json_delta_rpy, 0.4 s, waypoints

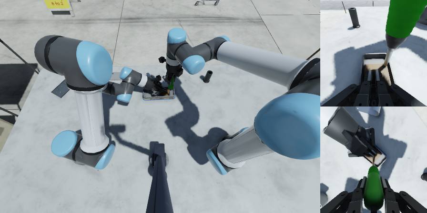R 416 -77 190, 0 0 -100, 69 -73 0, 31. L 449 -31 44, 0 -79 -61, -100 1 -1, 7. Camera -96 -1 845, 46 -1 -89, -2 -100 0

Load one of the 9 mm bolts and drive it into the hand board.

{"right": {"position": {"x": 0.0, "y": 0.0, "z": -4.0}, "rotation": {"roll": -0.2, "pitch": 0.3, "yaw": 0.6}, "grip": 0.25}, "left": {"position": {"x": -0.1, "y": 0.0, "z": -3.8}, "rotation": {"roll": 0.5, "pitch": -0.4, "yaw": 0.1}, "grip": 0.11}}
